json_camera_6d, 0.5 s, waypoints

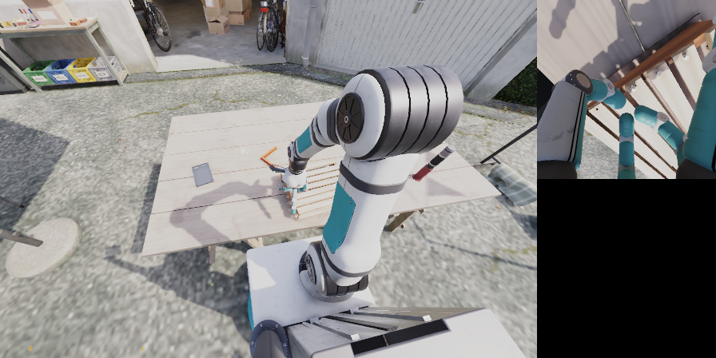R 108 48 826, 0 58 82, 96 -23 17, 16, tips 0 -15 132, 112 -36 130, 10 14 133, -9 13 133, -112 -37 129. Base. Head -11 55. Camera 1573, 0 -58 -82
{"arm": {"position": [0.108, 0.048, 0.826], "rotation": [-0.283, -0.783, 0.553, 0.959, -0.230, 0.166], "gripper": 0.016, "thumb": [0.000, -0.015, 0.132], "index": [0.112, -0.036, 0.130], "middle": [0.010, 0.014, 0.133], "ring": [-0.009, 0.013, 0.133], "little": [-0.112, -0.037, 0.129]}, "base": [0.000, 0.000, 0.000], "head": [-0.185, 0.954]}

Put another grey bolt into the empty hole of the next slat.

{"arm": {"position": [0.108, 0.051, 0.809], "rotation": [-0.291, -0.776, 0.559, 0.957, -0.239, 0.166], "gripper": 0.013, "thumb": [0.000, -0.014, 0.133], "index": [0.112, -0.036, 0.130], "middle": [0.009, 0.013, 0.131], "ring": [-0.009, 0.012, 0.133], "little": [-0.113, -0.037, 0.129]}, "base": [0.000, 0.000, 0.000], "head": [-0.186, 0.954]}
